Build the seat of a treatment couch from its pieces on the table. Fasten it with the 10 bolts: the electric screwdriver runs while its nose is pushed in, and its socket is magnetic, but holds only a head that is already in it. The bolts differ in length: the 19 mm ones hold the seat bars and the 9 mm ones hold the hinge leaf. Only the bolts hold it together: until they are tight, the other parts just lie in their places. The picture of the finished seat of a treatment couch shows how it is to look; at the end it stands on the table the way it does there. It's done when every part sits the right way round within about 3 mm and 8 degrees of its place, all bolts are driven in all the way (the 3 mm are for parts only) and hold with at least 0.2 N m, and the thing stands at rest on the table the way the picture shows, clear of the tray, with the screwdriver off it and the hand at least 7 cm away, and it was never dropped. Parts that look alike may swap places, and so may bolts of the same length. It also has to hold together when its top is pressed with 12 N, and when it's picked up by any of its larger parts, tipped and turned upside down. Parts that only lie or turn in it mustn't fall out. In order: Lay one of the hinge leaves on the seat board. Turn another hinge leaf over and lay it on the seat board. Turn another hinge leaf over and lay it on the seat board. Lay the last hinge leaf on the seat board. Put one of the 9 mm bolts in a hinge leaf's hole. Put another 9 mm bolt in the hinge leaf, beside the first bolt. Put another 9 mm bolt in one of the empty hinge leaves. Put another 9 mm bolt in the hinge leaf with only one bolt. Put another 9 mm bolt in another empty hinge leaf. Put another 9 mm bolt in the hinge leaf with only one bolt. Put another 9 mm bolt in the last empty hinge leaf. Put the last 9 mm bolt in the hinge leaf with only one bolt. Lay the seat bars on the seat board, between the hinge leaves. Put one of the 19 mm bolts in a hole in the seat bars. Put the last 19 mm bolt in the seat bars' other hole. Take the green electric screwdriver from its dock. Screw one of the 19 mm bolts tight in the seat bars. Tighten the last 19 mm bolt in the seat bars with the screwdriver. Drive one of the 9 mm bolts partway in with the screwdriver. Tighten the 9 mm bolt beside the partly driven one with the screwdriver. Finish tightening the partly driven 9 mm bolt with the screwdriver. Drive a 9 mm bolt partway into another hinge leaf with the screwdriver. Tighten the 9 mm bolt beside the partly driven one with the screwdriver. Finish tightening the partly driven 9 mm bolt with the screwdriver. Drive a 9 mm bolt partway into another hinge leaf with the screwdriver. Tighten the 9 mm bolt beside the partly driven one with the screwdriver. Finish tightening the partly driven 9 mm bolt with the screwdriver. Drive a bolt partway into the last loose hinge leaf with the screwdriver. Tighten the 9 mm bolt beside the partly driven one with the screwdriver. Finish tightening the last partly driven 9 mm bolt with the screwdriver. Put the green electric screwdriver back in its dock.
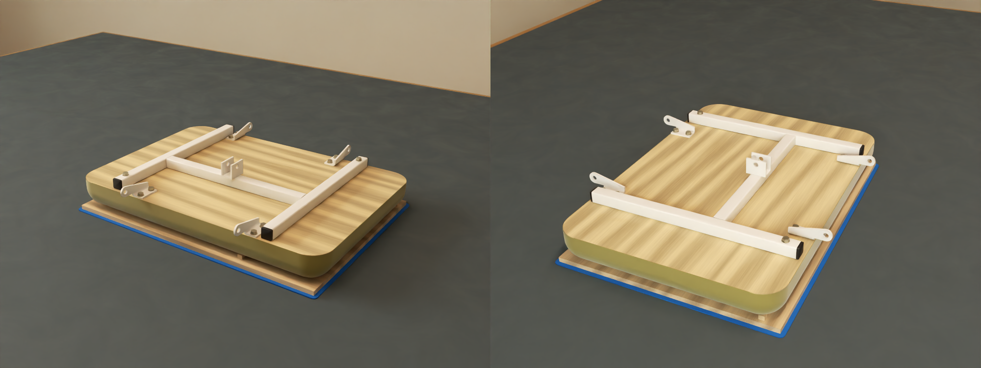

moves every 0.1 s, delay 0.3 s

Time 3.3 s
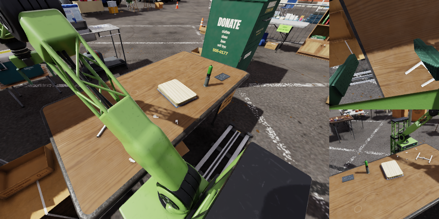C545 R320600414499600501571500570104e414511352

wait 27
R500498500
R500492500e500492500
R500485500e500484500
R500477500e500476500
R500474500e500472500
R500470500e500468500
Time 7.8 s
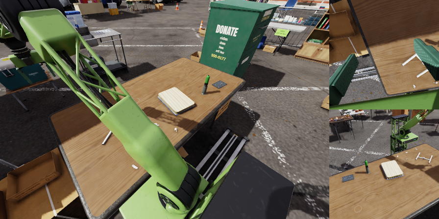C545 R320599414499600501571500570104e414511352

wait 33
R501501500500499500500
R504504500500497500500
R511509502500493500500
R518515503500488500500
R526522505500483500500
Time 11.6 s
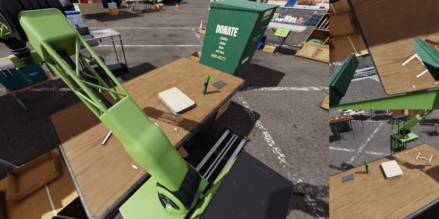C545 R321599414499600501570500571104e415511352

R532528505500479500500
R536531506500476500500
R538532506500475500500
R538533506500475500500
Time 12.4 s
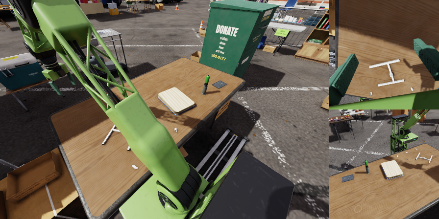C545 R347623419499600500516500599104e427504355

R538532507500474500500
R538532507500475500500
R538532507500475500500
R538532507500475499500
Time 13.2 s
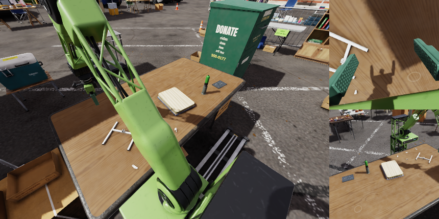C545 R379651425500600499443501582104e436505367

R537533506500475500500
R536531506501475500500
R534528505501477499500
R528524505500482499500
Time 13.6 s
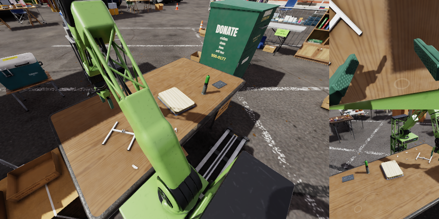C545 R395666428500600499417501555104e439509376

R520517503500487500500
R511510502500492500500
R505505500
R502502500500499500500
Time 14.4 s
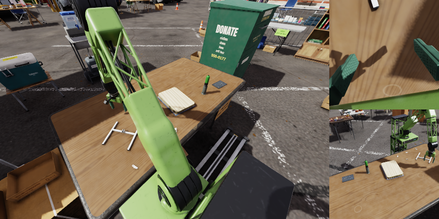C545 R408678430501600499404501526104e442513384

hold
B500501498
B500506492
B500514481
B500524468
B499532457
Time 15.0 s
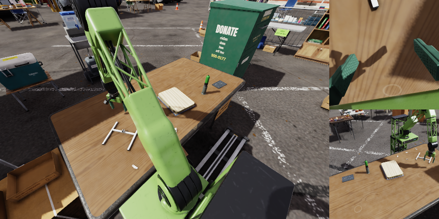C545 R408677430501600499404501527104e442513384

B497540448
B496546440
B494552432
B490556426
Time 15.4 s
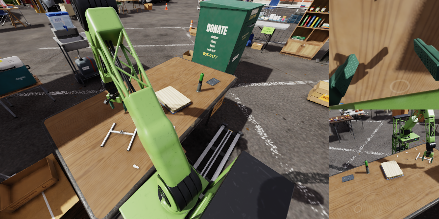C545 R408678430501600499404501527104e443513384

B486558423
B482559421
B479558421
B476555423
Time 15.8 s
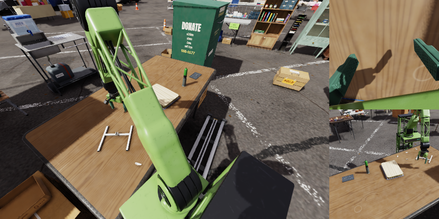C545 R408677430501600499404501527104e444513384

B474551426
B474546431
B475539438
B477532447
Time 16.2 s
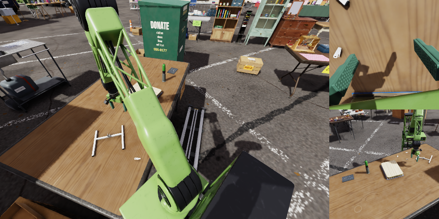C545 R408678430501600499404501527104e442513384

B480525456
B484518467
B489511478
B495505490
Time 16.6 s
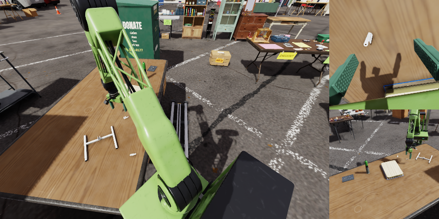C545 R408677430500600499404501527104e444513384

hold
hold
hold
hold
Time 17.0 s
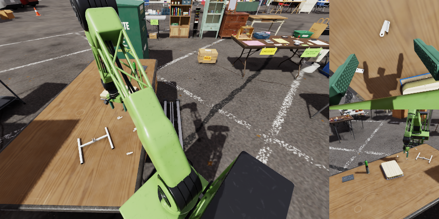C545 R408677430500600499404501527104e442513384

hold
hold
hold
hold
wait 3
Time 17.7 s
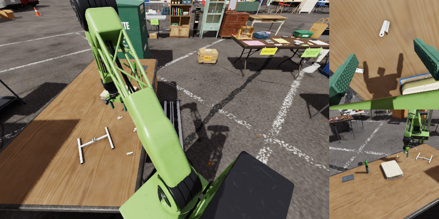C545 R408677430501600499404501527104e442513384

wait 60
R500500500500501500500
R500500500500502500500
R500501500500505500500
R500502499500511500500
R500503498500519500460
R499503498500526500460
R499504497500531500460
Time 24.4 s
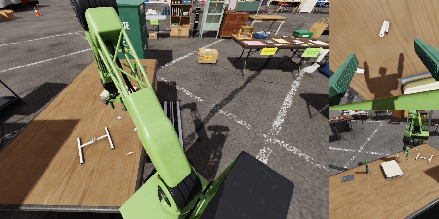C545 R408678430501600499405501530104e442513384

R499505497500534500460
R499505497500535500466
R500505497500535500500
R500505497500536500500
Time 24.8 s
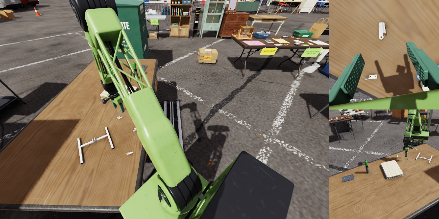C545 R408679429500600499422501562070e441514385

R500505497500536500500
R499505497500535500500
R499505497500535500500
R500505497500536500500
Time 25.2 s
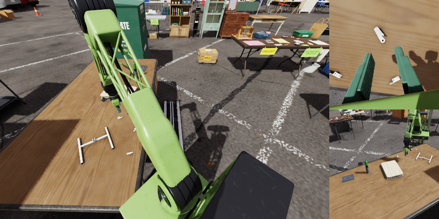C545 R408682428500600499470501595036e440515385

R500505497500536500500
R499505497500535500500
R499505497500535500500
R500505496500536500500
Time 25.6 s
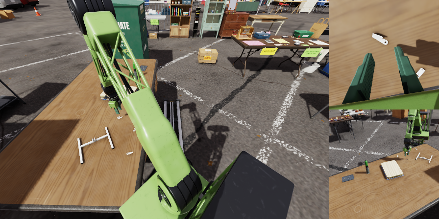C545 R408683426499600500516500599036e439516385

R500504496500536500500
R499505497500535500500
R499505498500535501500
R499505497500536501500
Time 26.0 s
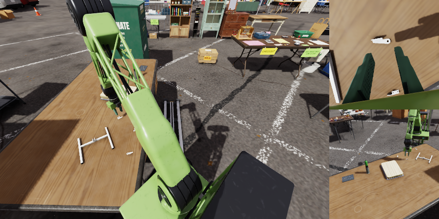C545 R408686424499600500569500572036e437518386

R500504497500536500500
R499505497500535500500
R500505497500535500500
R500505497500536500500
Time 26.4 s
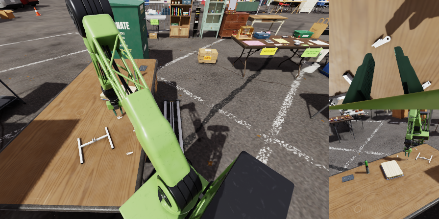C545 R408688423499600501596501527036e436519387

R499505497500535500500
R499506497500533500500
R499507497500529500500
R500507498500523500500
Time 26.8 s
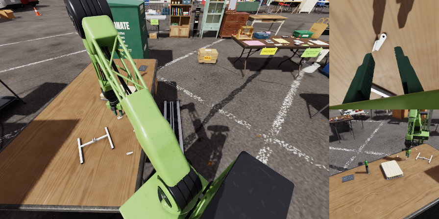C545 R408690421500600501597501475036e435520387

R500507499500515500500
R500506500500508500500
R500504500500503500500
R500501500500501500500
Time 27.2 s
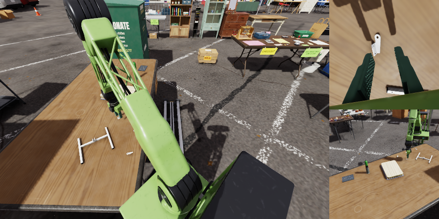C545 R408693420500600501580501440036e433522388

hold
hold
hold
hold
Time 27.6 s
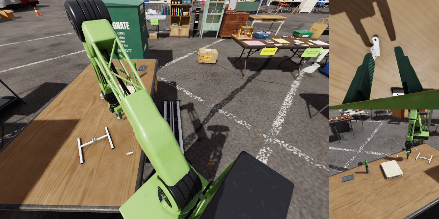C545 R408694420500600501577500436036e433523389

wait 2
R500501500
R500502500
R500505500
R500507500
R500508500
R500506500
R499504501
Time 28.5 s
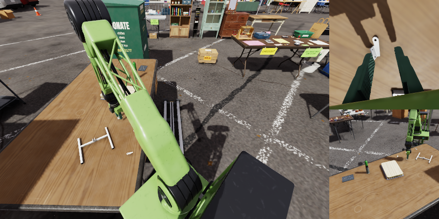C545 R408696420500600501577501436036e432524390

R498502501
R498503501
R498503502
R498503502
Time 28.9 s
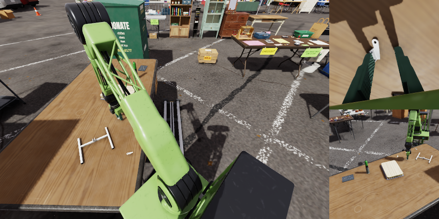C545 R407698420500600501577501436036e431526391

R498503502
R498503501
R499503501
R499503501
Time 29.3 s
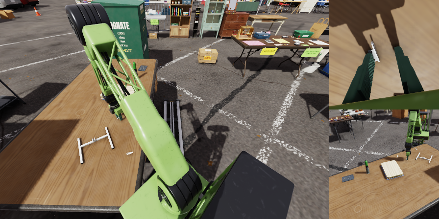C545 R406699421500600501577500436036e430527391

hold
R499498500
R500494500
R500491502
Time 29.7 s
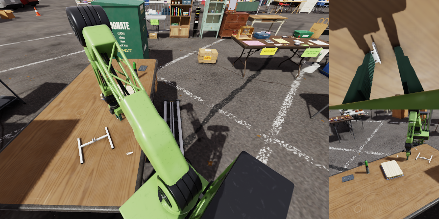C545 R406700422500600501577500436036e430528392

R502490504
R503490508
R505491512
R505494512
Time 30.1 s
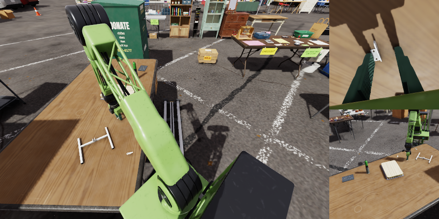C545 R406698422500600501577500436036e431526391

R503496510
R502498506
R501499502
hold
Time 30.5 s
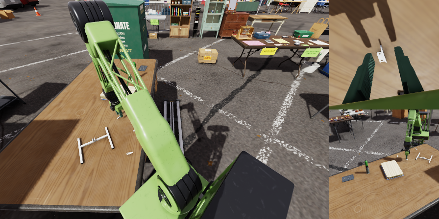C545 R407694426500600501577500436036e434525391

hold
hold
hold
hold
hold
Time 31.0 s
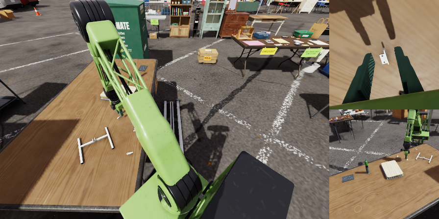C545 R408694428500600501577500436036e435524392

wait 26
R500501500
R500502500500500500478
R500506500
R500509500
R501512500
R501512500500501500500
R500510500
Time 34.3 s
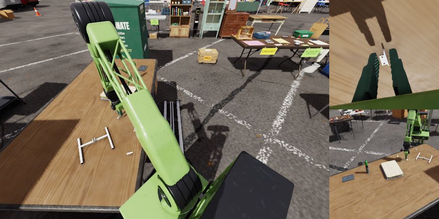C545 R408696428501600501577500436015e434526393

R500508500
R500505500
R500503500
hold
